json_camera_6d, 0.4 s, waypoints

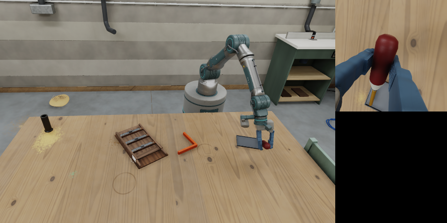R 510 194 1187, 12 97 20, -98 8 18, 32. Base. Camera 1654, 3 -82 -56
{"arm": {"position": [0.510, 0.194, 1.187], "rotation": [-0.161, 0.222, -0.962, -0.979, 0.083, 0.184], "gripper": 0.032}, "base": [0.000, 0.000, 0.000]}

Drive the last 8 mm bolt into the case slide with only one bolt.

{"arm": {"position": [0.509, 0.189, 1.180], "rotation": [-0.163, 0.224, -0.961, -0.979, 0.086, 0.186], "gripper": 0.023}, "base": [0.000, 0.000, 0.000]}
